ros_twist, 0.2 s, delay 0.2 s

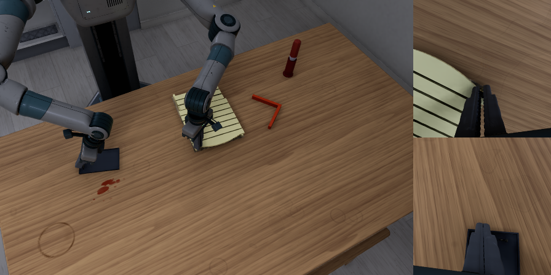R 595 -310 33, -19 -46 -87, -93 38 0, 0. L 723 116 47, 0 0 -100, 51 -86 0, 6. Base. Camera 1363 -197 1133, -50 27 -82, 46 89 2

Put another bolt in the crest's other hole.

right_twist: {linear: {x: -0.002, y: -0.004, z: -0.011}, angular: {x: 0.00, y: 0.00, z: 0.02}}
right_gripper: {position: 0.005}
left_twist: {linear: {x: 0.000, y: 0.000, z: 0.000}, angular: {x: 0.00, y: 0.01, z: 0.00}}
left_gripper: {position: 0.009}
cmd_vel: {linear: {x: 0.000, y: 0.000}, angular: {z: 0.00}}
